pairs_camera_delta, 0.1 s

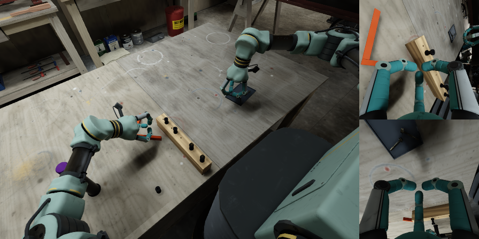R 233 -116 799, -7 69 72, -17 71 -69, 14, tips 0 -15 132, 13 7 133, -13 7 133. L -123 27 709, 58 -4 82, 42 -84 -33, 12, tips 0 14 133, 12 -7 132, -12 -7 132. Base. Camera 661, -5 -62 -78

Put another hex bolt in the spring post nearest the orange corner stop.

R: position x=+14 y=-16 z=+15 rotation rx=-0.2 ry=+20.1 rz=+19.2 grip=-1 thumb thumb_x=+0 thumb_y=+1 thumb_z=+0 index index_x=+0 index_y=+0 index_z=+0 middle middle_x=+0 middle_y=+0 middle_z=+0 | L: position x=+0 y=+0 z=+0 rotation rx=+0.1 ry=-0.1 rz=+0.2 thumb thumb_x=+0 thumb_y=+0 thumb_z=+0 index index_x=+0 index_y=+0 index_z=+0 middle middle_x=+0 middle_y=+0 middle_z=+0
